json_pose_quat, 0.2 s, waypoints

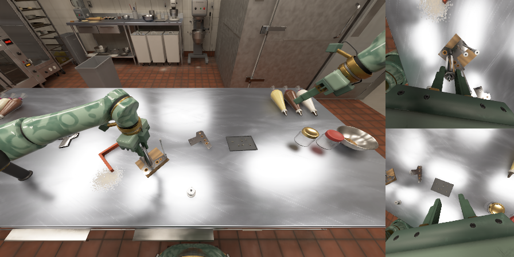R 567 -396 308, 34 32 -88, 60 -80 -6, 42. L 450 194 150, 0 -1 -100, 97 -23 0, 24. Base. Head 0 46. Camera 165 0 570, 69 0 -72, 0 -100 0
{"right": {"position": [0.567, -0.396, 0.308], "rotation": [0.102, -0.922, -0.302, -0.218], "gripper": 0.042}, "left": {"position": [0.450, 0.194, 0.150], "rotation": [0.003, 0.785, 0.619, -0.003], "gripper": 0.024}, "base": [0.000, 0.000, 0.000], "head": [-0.001, 0.807]}

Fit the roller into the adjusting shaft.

{"left": {"position": [0.449, 0.192, 0.149], "rotation": [0.005, 0.785, 0.619, 0.007], "gripper": 0.000}, "head": [-0.002, 0.808]}
